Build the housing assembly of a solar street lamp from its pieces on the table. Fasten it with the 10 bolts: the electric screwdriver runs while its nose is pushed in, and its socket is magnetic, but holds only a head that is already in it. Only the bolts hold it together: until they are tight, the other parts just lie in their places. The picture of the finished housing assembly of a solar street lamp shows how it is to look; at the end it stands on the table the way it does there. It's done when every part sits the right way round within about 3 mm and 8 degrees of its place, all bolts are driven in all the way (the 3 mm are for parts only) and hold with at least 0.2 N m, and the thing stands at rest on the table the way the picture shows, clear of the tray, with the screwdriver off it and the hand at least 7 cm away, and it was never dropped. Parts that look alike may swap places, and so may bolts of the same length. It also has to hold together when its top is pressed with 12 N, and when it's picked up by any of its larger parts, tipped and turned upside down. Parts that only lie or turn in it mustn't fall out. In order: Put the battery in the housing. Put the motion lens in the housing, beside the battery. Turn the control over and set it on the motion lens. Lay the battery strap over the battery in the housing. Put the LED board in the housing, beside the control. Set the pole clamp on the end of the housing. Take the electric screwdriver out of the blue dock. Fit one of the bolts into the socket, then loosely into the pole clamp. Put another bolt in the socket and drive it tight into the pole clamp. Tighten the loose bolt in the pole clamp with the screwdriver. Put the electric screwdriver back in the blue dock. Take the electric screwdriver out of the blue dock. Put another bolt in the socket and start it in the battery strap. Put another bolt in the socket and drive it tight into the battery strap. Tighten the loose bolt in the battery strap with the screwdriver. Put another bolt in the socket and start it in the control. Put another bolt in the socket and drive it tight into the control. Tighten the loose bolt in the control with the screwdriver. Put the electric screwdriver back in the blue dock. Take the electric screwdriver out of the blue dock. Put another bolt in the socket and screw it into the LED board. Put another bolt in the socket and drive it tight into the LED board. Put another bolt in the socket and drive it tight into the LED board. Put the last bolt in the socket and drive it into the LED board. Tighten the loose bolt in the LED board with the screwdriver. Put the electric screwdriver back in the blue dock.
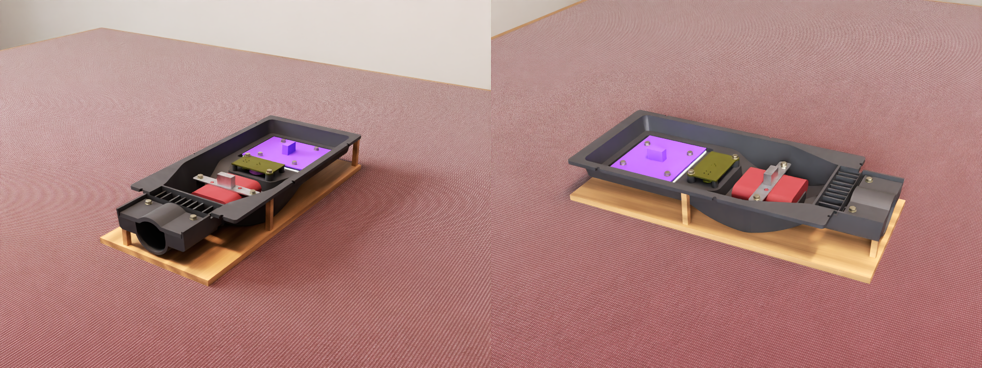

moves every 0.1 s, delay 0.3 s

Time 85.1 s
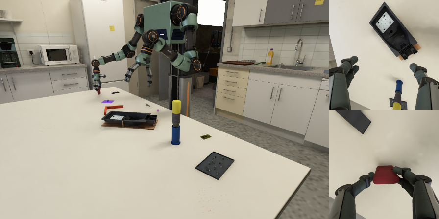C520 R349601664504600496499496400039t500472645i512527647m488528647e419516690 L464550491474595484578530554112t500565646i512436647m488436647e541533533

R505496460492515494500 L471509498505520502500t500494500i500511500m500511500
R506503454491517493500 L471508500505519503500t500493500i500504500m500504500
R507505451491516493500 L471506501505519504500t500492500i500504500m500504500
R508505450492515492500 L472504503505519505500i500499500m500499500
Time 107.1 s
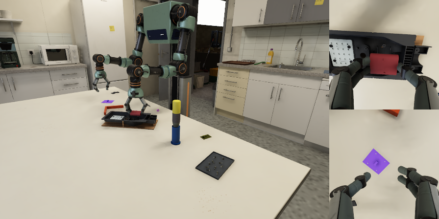C520 R378587603500600494423496436060t500461645i512538647m488539647e438535653 L459595500499600499599500484054t500535645i512464647m488464647e521536550

hold
hold
hold
hold
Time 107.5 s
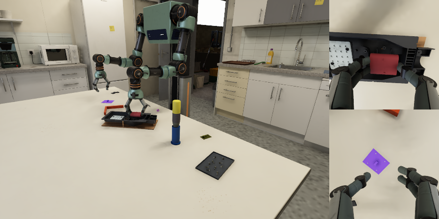C520 R378587603500600494423496436060t500461645i512538647m488539647e438535653 L459598501500600499599500484054t500535645i512464647m488464647e521536552

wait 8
L501501500
L501503501
L500505501
L500506501
L500505500499500501500
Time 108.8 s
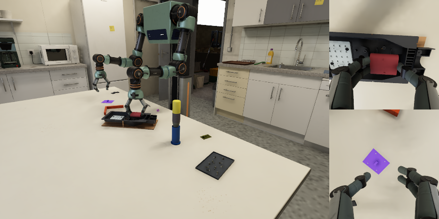C520 R378587603500600494423496436060t500461645i512538647m488539647e438535653 L459598501500600499599500484054t500535645i512464647m488464647e521536551

L501505500
L501505500
L501505501
L500505501
